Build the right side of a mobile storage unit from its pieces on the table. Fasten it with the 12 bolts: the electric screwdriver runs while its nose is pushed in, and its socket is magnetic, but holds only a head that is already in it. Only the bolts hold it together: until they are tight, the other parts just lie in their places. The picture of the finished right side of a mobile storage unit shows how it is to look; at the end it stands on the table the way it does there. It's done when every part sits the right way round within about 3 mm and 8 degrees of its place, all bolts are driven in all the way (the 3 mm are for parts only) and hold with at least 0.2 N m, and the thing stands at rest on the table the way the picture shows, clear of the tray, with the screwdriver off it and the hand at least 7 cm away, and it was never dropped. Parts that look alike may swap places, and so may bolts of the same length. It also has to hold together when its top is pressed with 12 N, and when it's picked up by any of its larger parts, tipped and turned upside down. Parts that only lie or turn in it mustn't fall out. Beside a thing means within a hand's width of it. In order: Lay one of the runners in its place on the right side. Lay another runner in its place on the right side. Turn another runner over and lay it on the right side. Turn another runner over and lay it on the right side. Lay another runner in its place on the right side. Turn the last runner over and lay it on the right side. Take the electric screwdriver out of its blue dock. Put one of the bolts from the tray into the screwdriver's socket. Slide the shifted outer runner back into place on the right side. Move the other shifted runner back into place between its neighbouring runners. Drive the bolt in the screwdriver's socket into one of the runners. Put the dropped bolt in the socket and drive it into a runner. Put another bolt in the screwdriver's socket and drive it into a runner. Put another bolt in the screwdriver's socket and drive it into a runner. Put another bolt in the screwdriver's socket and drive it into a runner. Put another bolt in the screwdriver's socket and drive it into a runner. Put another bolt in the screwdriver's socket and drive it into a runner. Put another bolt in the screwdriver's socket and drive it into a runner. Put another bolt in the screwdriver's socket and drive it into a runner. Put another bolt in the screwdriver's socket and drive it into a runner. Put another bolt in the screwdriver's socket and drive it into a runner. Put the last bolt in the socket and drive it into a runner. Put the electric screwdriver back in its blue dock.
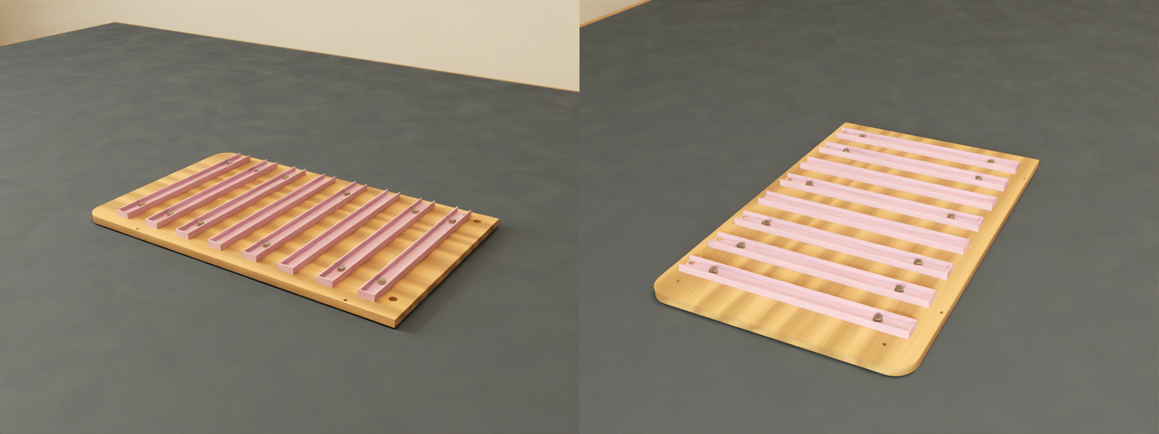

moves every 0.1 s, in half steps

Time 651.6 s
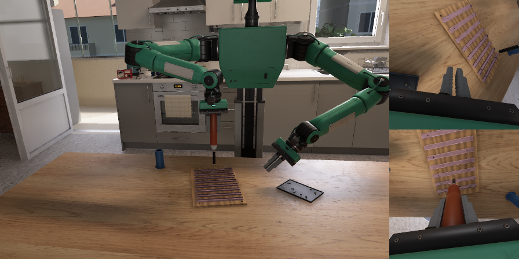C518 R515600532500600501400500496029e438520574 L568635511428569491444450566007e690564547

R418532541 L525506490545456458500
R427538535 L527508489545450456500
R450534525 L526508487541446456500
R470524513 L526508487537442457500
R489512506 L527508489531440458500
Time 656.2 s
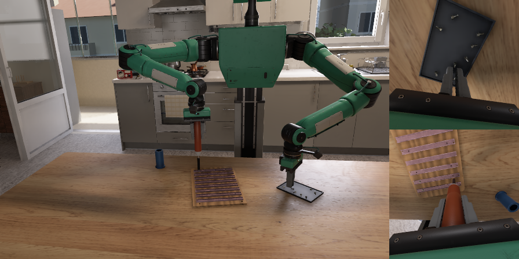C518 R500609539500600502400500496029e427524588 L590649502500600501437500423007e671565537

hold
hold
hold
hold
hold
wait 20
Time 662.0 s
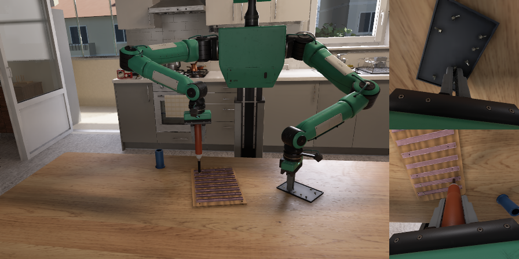C518 R501611536500600502400500496029e429525585 L590652501500600500439500421006e671567538

hold
L503502504500500502494
hold
R500496502
hold
hold
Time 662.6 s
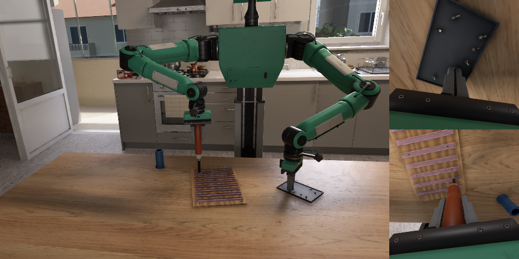C518 R501611536500600502400500496029e429525586 L590652501499600500439500421002e671567538

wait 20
R502498502
R502500502
R502502502
R502502500
R500504500
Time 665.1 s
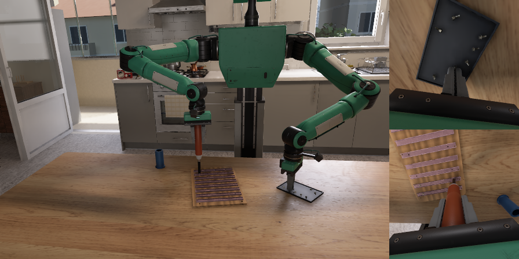C518 R501612536500600502400500497029e429526585 L590652501499600500439500421002e671567538

R502506502
R503504504
R502500502
hold
hold
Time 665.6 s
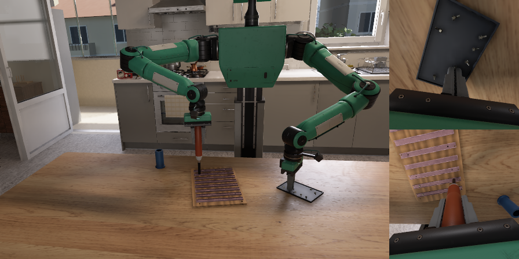C518 R501613536500600502400500496029e429526585 L590652501499600500439500421002e671567538

hold
hold
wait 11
R500504502 L501494504500502500500
R500508502 L503480504500506500500
R500510502 L501464504500522500500
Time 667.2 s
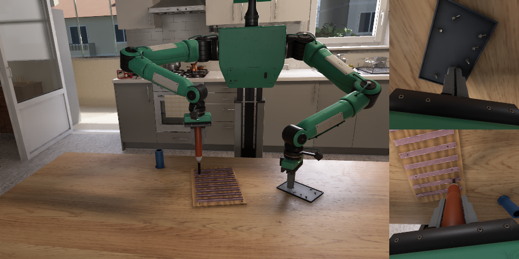C518 R501614536500600502400500496029e429527585 L591650502499600500436500423002e672566538

L501450506500542500500
R500508502 L496446511498560502500
L490450514499572506500
L483460519497576515500
L479468522492574524500e531480505
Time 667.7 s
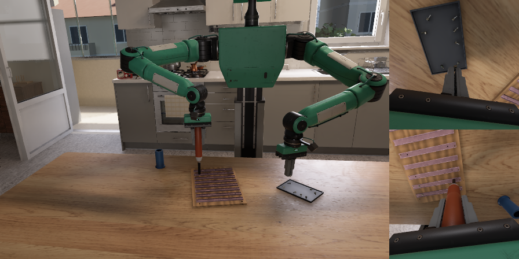C518 R501614536500600502400500496029e429527585 L588638505492600500404492472002e676559536

R501506504e503500495 L478476522487570531500
L475480521482570534500
L473484521478568536500
R500508502 L473490521474566537500e537500526
L473496521470564538500
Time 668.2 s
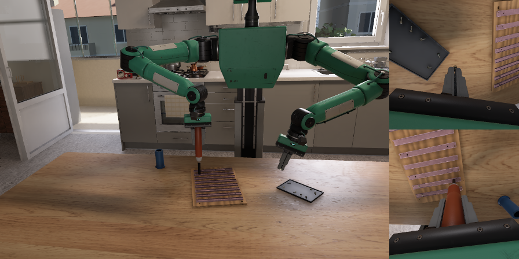C518 R501614536500600502400500496029e429526585 L581634510460592496414464536002e686558541

L473496519464560537500
L471498517460556538500
L468496516456554538500
L466498516456548538500
L470498511457538534500e506512511
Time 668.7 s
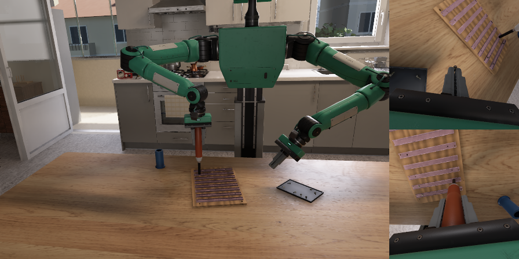C518 R501615536499600502400499496029e430526584 L573634514429570491456465583002e693561548

L469498509461532531500
R500508502 L467498506462528529500
L465498506460524527500e493568540
L463498507460522527500e490608573
L457498508465518533500
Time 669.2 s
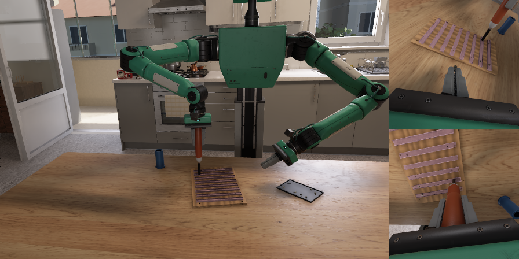C518 R501615536499600502400499496029e430526584 L564634515412546490483489598002e692574556

L446498503470512540500
L443498500477506541500
L451500500485500529500
L465500500493500516500
L482498499497500507500
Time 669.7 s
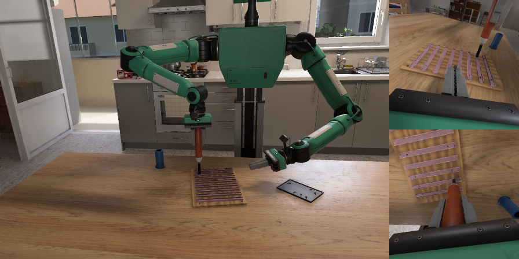C518 R501615536499600502400500496029e430526584 L552634515403521488488500599002e679600575

hold
hold
hold
hold
hold
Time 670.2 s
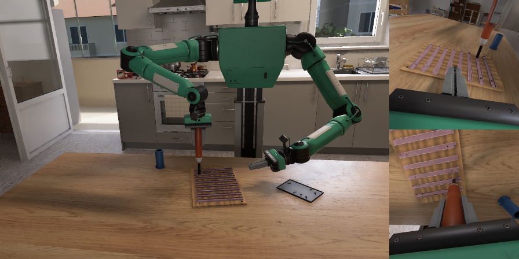C518 R501615536499600502400499496029e430526584 L552634515403521488488500599002e678600575

R500506502
hold
hold
hold
hold
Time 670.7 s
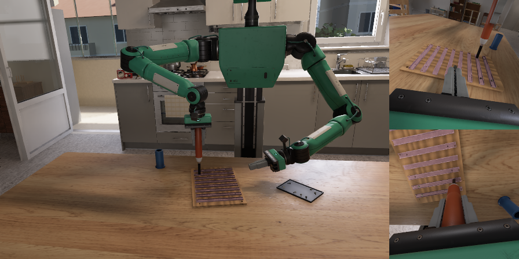C518 R501615536499600502400499496029e430526584 L552634515403521488488500599002e678600575

hold
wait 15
R507500503499502504500
R515494503498502511500
R527494503500500520500
R537500502501500528500
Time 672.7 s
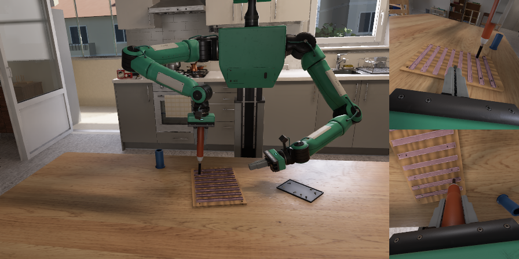C518 R504614536492600501400492497029e434525579 L552634515403521488488500599002e678600575

R545504502500500535500
R547506504498500537500
R543508505498500533500
R537508504499500529500
R529508503500498520500
